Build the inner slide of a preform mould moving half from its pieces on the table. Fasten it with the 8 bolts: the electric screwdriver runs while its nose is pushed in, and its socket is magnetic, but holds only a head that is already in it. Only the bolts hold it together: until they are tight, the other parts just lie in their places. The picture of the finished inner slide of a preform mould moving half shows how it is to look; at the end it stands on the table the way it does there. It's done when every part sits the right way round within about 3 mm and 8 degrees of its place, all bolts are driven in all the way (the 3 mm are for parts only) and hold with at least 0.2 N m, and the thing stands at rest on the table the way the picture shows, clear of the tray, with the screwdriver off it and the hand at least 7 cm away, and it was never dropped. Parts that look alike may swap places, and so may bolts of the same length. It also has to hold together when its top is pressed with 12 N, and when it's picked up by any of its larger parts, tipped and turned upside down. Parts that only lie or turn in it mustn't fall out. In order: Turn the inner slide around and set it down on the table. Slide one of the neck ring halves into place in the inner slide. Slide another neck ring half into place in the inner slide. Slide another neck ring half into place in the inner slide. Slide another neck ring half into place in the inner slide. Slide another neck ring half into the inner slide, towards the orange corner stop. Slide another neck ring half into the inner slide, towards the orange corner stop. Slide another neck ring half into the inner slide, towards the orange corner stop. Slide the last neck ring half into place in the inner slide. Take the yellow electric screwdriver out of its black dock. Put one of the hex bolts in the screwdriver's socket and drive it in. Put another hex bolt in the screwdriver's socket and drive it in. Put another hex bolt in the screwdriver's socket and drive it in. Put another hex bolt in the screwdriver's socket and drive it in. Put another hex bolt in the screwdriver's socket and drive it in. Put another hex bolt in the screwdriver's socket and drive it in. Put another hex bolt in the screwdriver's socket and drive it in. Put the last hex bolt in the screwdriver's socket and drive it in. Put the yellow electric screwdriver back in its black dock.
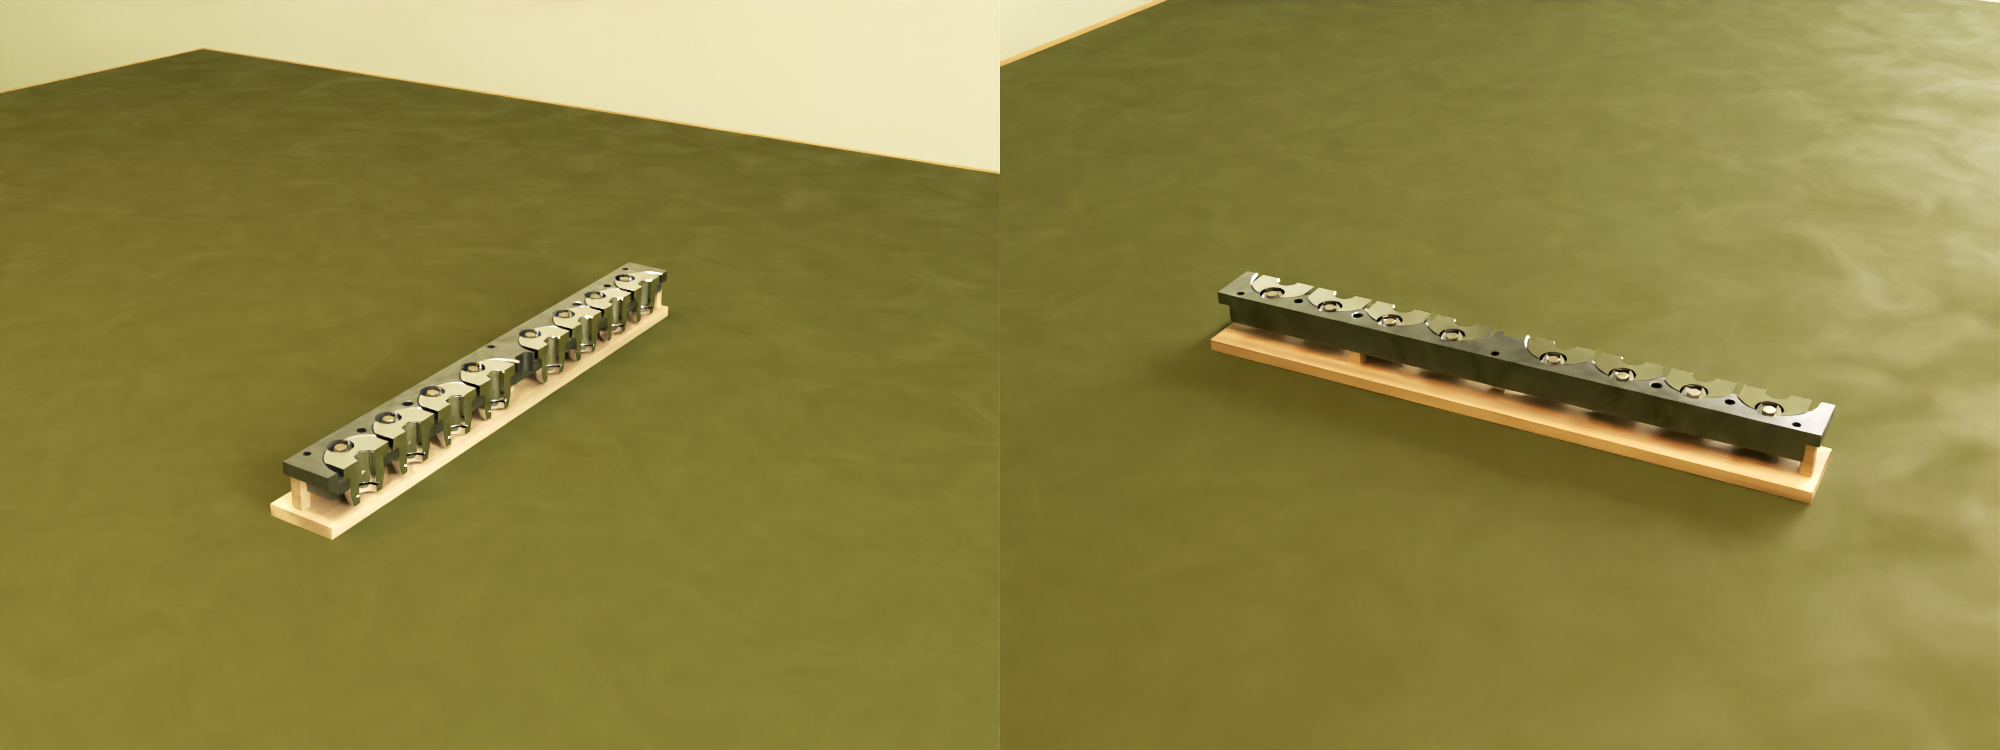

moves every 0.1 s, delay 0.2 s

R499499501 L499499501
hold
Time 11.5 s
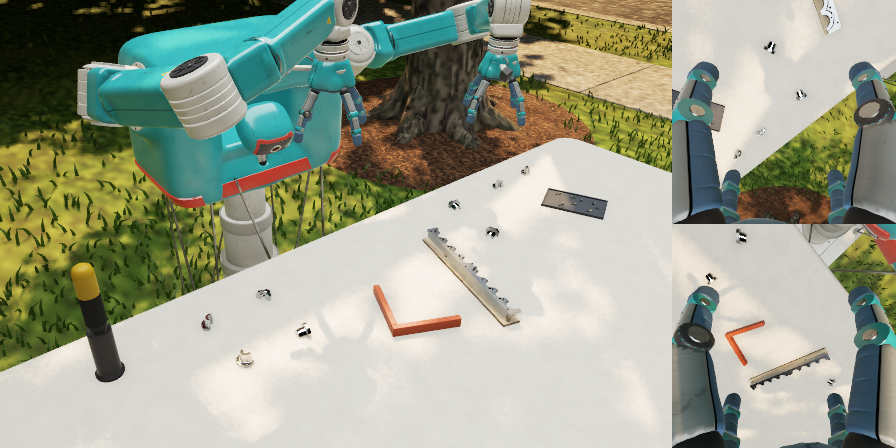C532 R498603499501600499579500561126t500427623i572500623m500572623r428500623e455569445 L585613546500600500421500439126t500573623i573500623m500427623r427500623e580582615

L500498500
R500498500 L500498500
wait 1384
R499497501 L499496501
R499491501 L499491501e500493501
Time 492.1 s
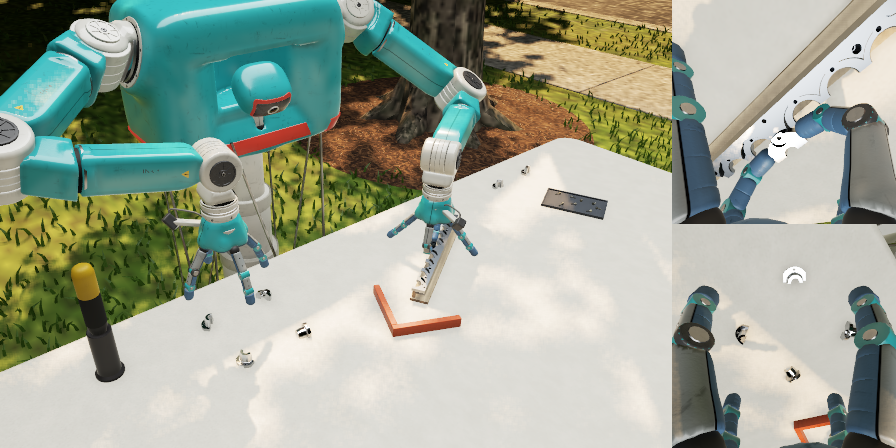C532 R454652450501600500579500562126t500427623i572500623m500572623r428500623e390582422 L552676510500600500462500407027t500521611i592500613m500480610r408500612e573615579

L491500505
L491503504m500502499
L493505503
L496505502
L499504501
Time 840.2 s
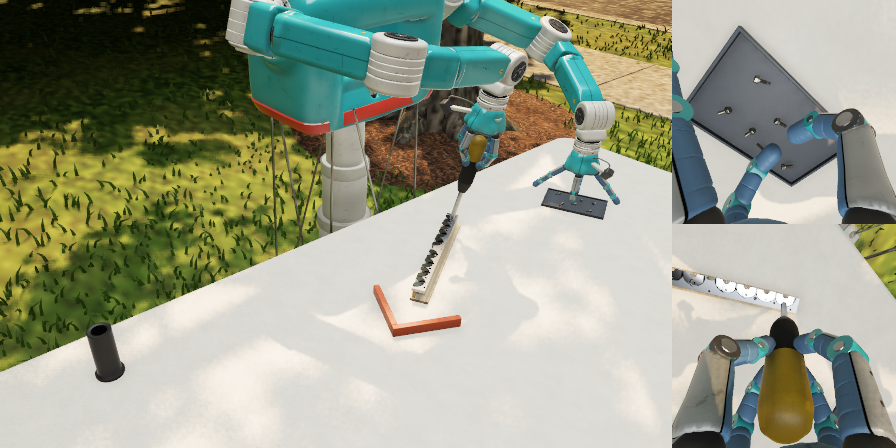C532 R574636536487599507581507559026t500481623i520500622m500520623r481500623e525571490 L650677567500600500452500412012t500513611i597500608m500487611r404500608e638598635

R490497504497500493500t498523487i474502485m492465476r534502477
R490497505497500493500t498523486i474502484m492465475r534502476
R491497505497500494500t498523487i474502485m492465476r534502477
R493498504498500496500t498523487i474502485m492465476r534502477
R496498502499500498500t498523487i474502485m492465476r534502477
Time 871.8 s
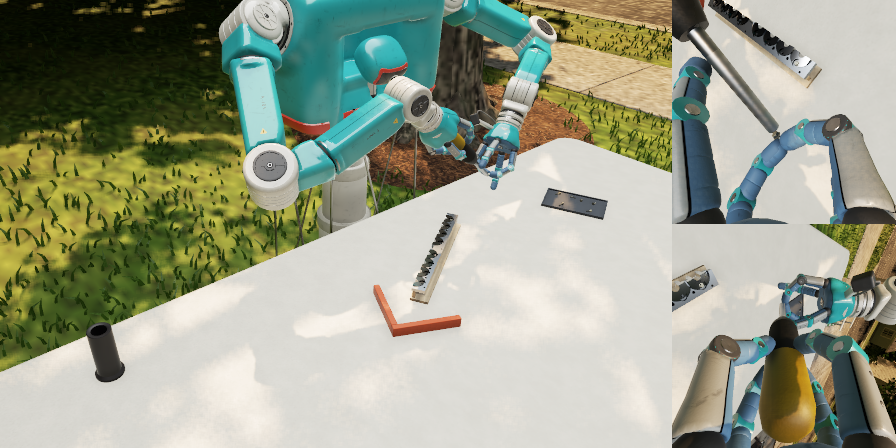C532 R565627532560565547577437489026t500481623i520500623m500520623r481500623e473616475 L590656554462574444417500556000t500505611i577500621m500494611r423500621e634601650

Rt499523487m497465475
Rt499523487m497465475
Rt499523487m497465475
Rt499523487m497465475
Rt499523487m497465475 Lt500493495i502500499m500512491r498500499
Rt499523487m497465475 L499499500t500489490m500518483
Rt499523487m497465475 L498499499t500487488i501500500m500521480r499500500
Rt499523487m497465475 Lt500486488i499500501m500521479r501500501
Rt499523487m497465475 L499497500i497500501r503500501
Rt499523487m497465475 L499497500i498500501r503500501
Rt499523487m497465475 L498497500
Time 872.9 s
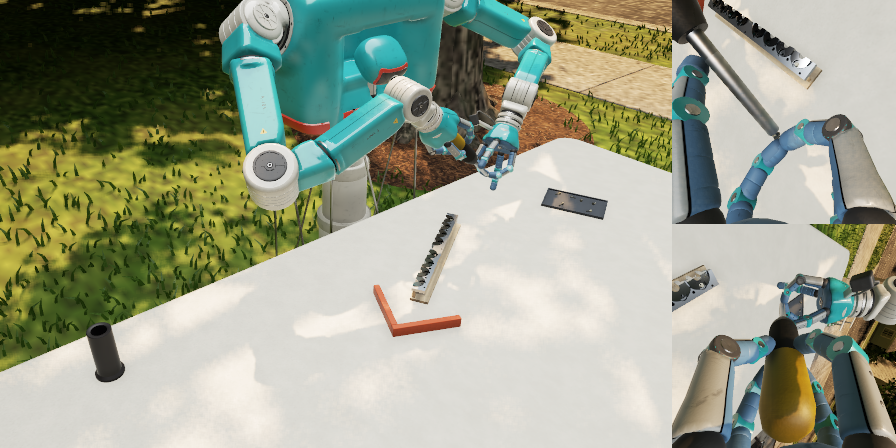C532 R565627532560565547577437489026t500481623i520500623m500520623r481500623e473616475 L590656553462574444417500556000t500505611i579500621m500494611r421500621e634602649

Rt499523487m497465475 L497497501i499500500
Rt499523487i469501480m497465475
Rt499523487m497465475 L498498502r501500500
R499498501499498499500t499523487m497465475 L498498501
R499498501497496497500t499523487m497465475
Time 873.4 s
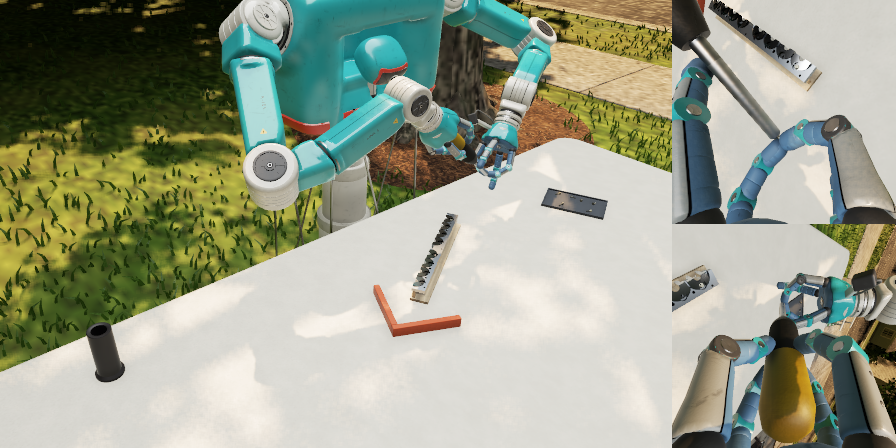C532 R565627532560565548577437489026t500481623i520500623m500520623r481500623e473616475 L589656553462574444417500556000t500505611i576500622m500494611r424500621e634602649

R499498500496495496500t499523487m497465475
R499498501495495496500t499523487m497465475
R499497501495495496500t499523487m497465475
R499497501496495496500t499523487m497465475
R499498500497496497500t499523487m497465475 L500498500
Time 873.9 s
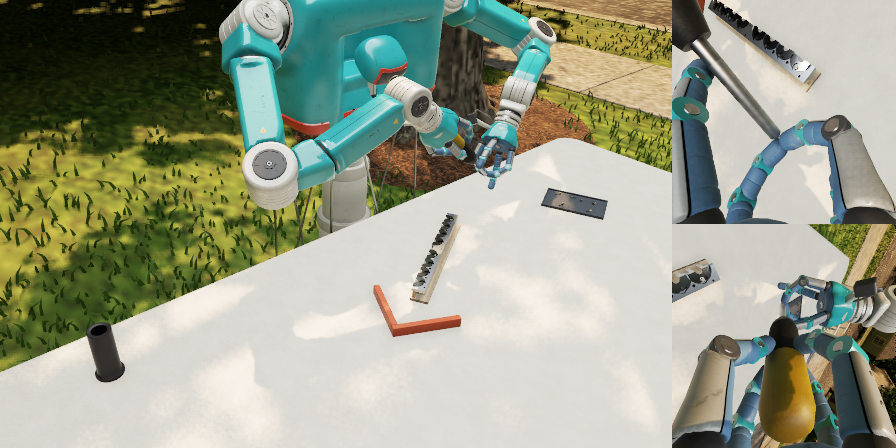C532 R564627532560565548574432499026t500481623i520500623m500520623r481500623e473615474 L589656553462574444417500556000t500505611i575500622m500494611r425500622e634602649

Rt499523487m497465475
Rt499523487m497465475
R500497501t499523487m496465475
Rt499523487m496465475
Rt499523487m496465475
Rt499523487m496465475
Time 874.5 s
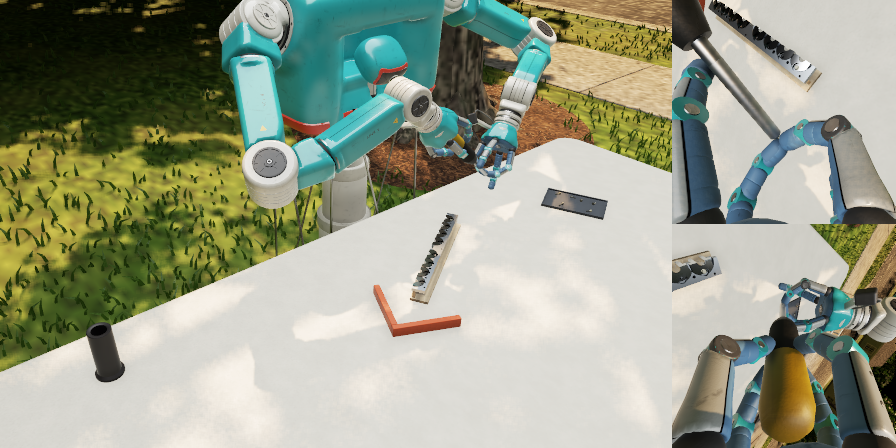C532 R565627532559564548572430505026t500481623i520500623m500520623r481500623e473614473 L589656553462574444417500556000t500505611i575500622m500494611r425500622e634602649

Rt499523487m496465475
Rt499523487m496465475
Rt499523487m496465475 Lm500521478
Rt499523487m496465475
Rt499523487m496465475
Rt499523487m496465475
Rt499523487m496465475 Lt500489490m500519482
Rt499523487m496465475 Lt500495496m500509493
Rt499523487m496465475 Lt500501500m500499500
Rt499523487m496465475 Lt500502500m500498500
Rt499523487m496465475 Lt500504500m500496500
Rt499523487m496465475 Lt500504500m500495500
Rt499523487m496465475 Lt500507500i509500496m500494500r492500496
Rt499523487m496465475 Lt500505500i514500492r486500493
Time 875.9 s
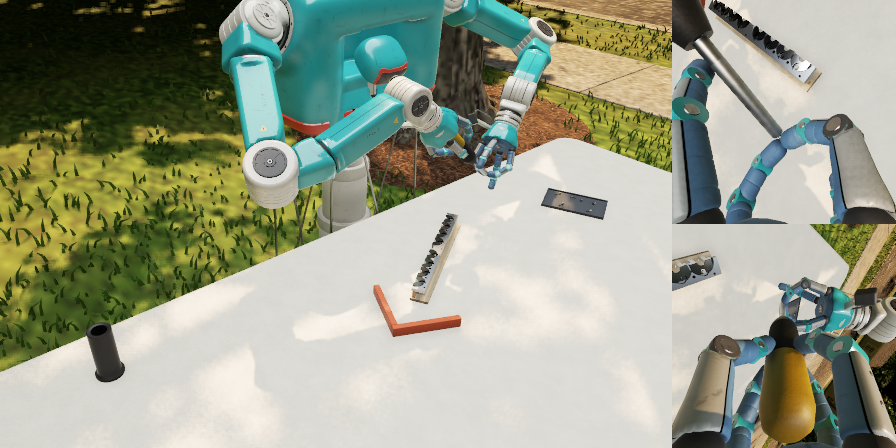C532 R565627532559565548572430505026t500481623i520500623m500520623r481500623e473614473 L589656553462574444417500556003t500508611i575500622m500491611r425500622e634602649

Rt499523487m496465475 Li512500493r484500491
Rt499523487m496465475 Li511500492r487500492
Rt499523487m496465475 Li509500494r491500493
Rt499523487m496465475 Lr494500495
Rt499523487m496465475 Li505500496
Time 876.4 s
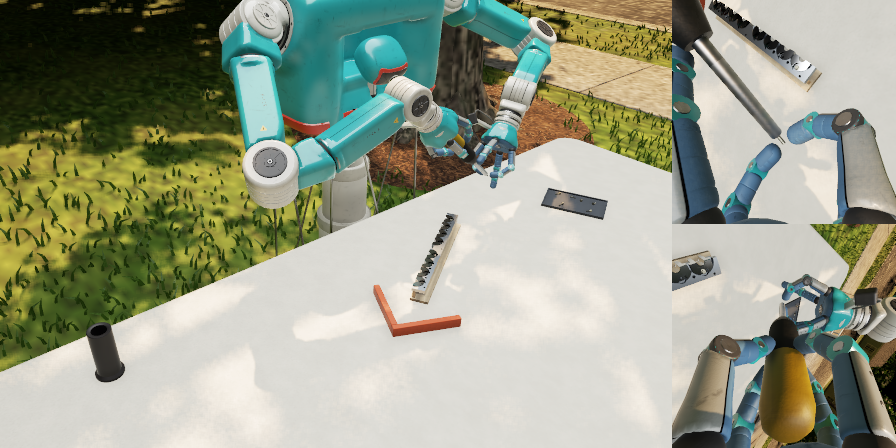C532 R565627532559565548572430505026t500481623i520500623m500520623r481500623e473614473 L589656553462574444417500556012t500513611i590500613m500487611r409500613e634602649

Rt499523487m496465475
Rt499523487m496465475
Rt499523487m496465475
Rt499523487m496465475
Rt499523487m496465475
Rt499523487m496465475
Rt499523487m496465475
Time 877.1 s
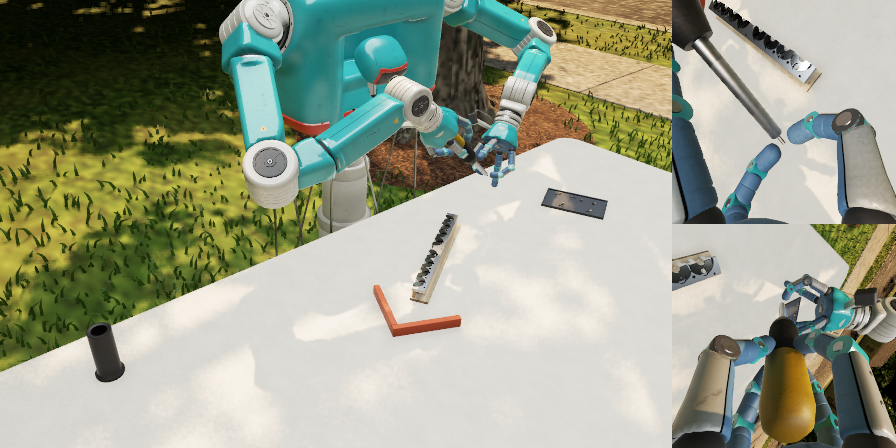C532 R565627532559565548572430505026t500481623i520500623m500520623r481500623e473614473 L589656553462574444417500556013t500513611i596500608m500487611r404500609e634602649

Rt499523487m496465475
Rt499523487m496465475
Rt499523487m496465475
Rt499523487m496465475
Rt499523487m496465475
Rt499523487m496465475
Rt499523487m496465475
Rt499523487m496465475
Rt499523487m496465475
Rt499523487m496465475
Rt499523487m496465475
Rt499523487m496465475
Rt499523487m496465475
Rt499523487m496465475
Rt499523487m496465475
Rt499523487m496465475
Rt499523487m496465475
Rt499523487m496465475
Rt499523487m496465475
Rt499523487m496465475
Rt499523487m496465475
Rt499523487m496465475
Rt499523487m496465475
Rt499523487m496465475
Rt499523487m496465475
Rt499523487m496465475
Rt499523487m496465475
Rt499523487m496465475
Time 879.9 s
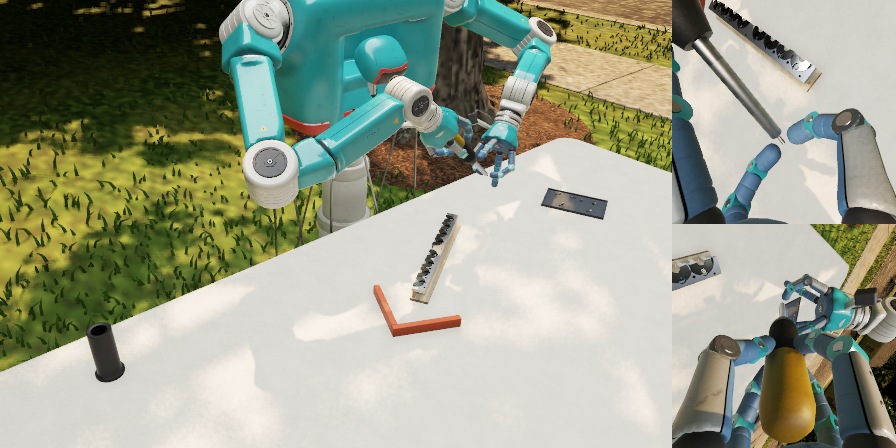C532 R565627532559565548572430505026t500481623i520500623m500520623r481500623e473614473 L589656553462574444417500556013t500513611i596500608m500487611r404500609e634602649

Rt499523487m496465475
Rt499523487m496465475
Rt499523487m496465475
Rt499523487m496465475
Rt499523487m496465475
Rt499523487m496465475
Rt499523487m496465475
Rt499523487m496465475
Rt499523487m496465475
Rt499523487m496465475
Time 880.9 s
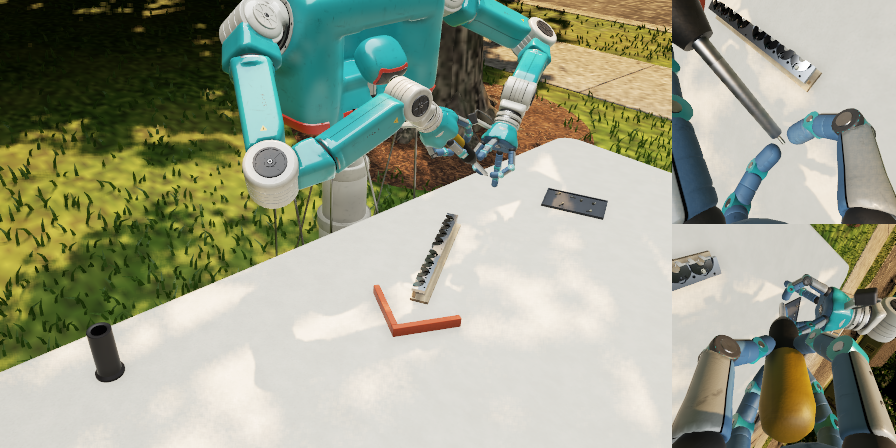C532 R565627532559565548572430505026t500481623i520500623m500520623r481500623e473614473 L589656553462574444417500556013t500513611i596500608m500487611r404500609e634602649

Rt499523488m496465475
Rt499523488m496465475
Rt499523487m496465475
Rt499523487m496465475
Rt499523487m496465475
Rt499523487m496465475
Rt499523487m496465475
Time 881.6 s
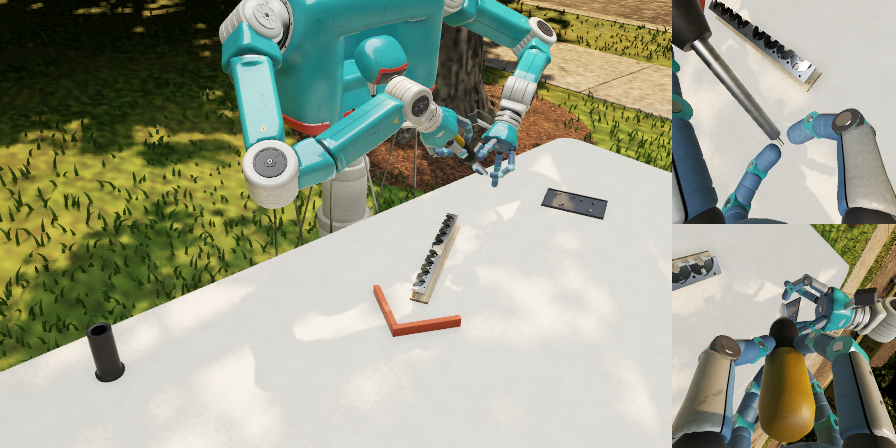C532 R565627532559565548572430505026t500481623i520500623m500520623r481500623e473614473 L589656553462574444417500556013t500513611i596500608m500487611r404500609e634602649

Rt499523487m496465475
Rt499523487m496465475
Rt499523487m496465475
Rt499523487m496465475
Rt499523487m496465475
Rt499523487m496465475
Rt499523487m496465475
Rt499523487m496465475
Rt499523487m496465475
Rt499523487m496465475
Rt499523487m496465475
Rt499523487m496465475
Rt499523487m496465475
Rt499523487m496465475
Rt499523487m496465475
Rt499523487m496465475
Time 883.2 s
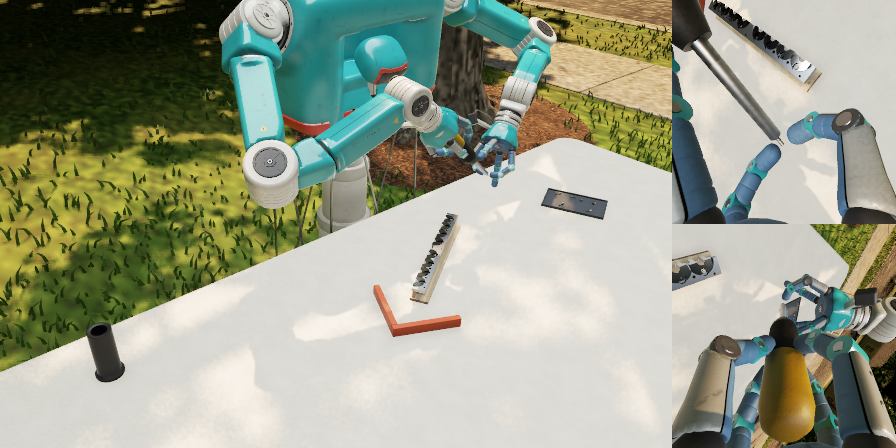C532 R565627532559565548572430505026t500481623i520500623m500520623r481500623e473614473 L589656553462574444417500556013t500513611i596500608m500487611r404500609e634602649

Rt499523487m496465475
Rt499523486m496465475
Rt499523486m496465475
Rt499523486m496465475
Rt499523487m496465475
Rt499523487m496465475
Rt499523487m496465475
Rt499523487m496465475
Rt499523487m496465475
Rt499523487m496465475
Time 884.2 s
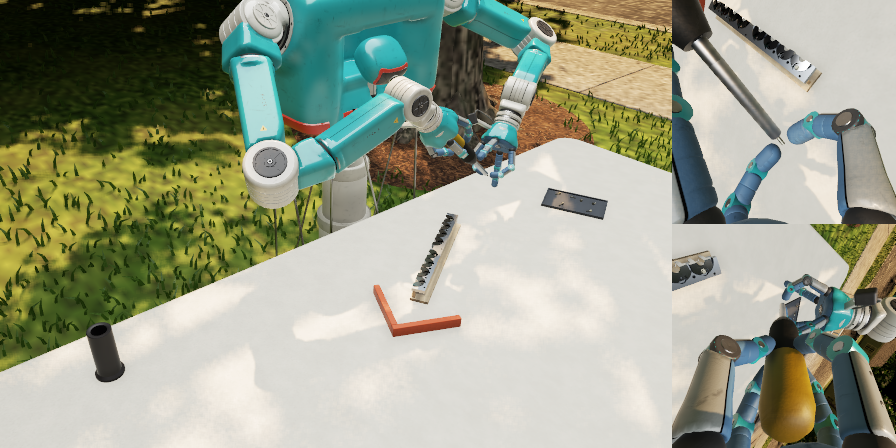C532 R565627532559565548572430505026t500481623i520500623m500520623r481500623e473614473 L589656553462574444417500556013t500513611i596500608m500487611r404500609e634602649

Rt499523487m496465475
Rt499523487m496465475
Rt499523487m496465475
Rt499523487m496465475
Rt499523487m496465475
Rt499523487m496465475
Rt499523487m496465475
Rt499523487m496465475
Rt499523487m496465475
Rt499523487m496465475
Rt499523487m496465475
Rt499523487m496465475
Rt499523487m496465475
Rt499523487m496465475
Rt499523487m496465475
Rt499523487m496465475
R498497500t499523487m496465475 L501498501
R496495499t499523487m496465475 L507496504
R494494499t499523487m496465475 L513493506
